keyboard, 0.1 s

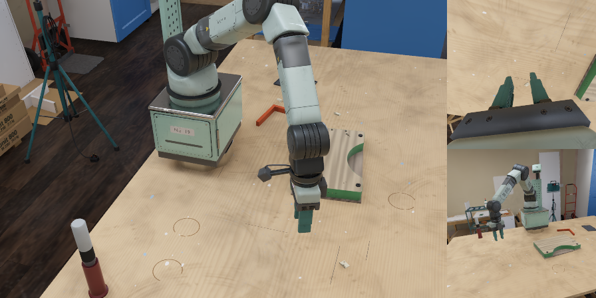R 144 821 847, 0 100 0, -6 0 100, 36. Camera 1749, -3 58 81, 100 5 0

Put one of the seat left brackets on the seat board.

> d18 f13 w2 q5 x5
